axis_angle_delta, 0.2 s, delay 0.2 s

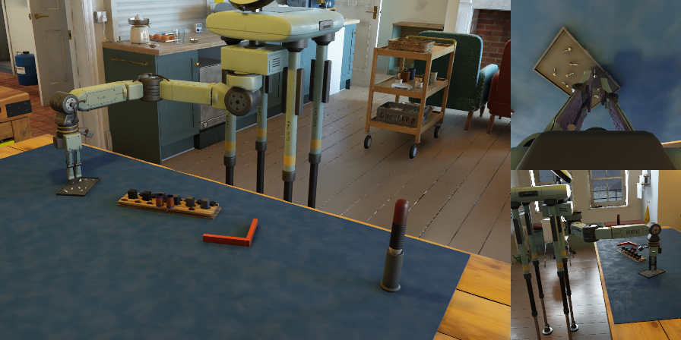R 699 -383 44, 0 0 -100, -27 -96 0, 11. Base. Camera 1723 986 707, -79 -49 -37, -53 85 2

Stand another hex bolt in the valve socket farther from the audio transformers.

position: 0.1 0.0 -1.3; rotation: -0.54 -0.68 0.50 0.1
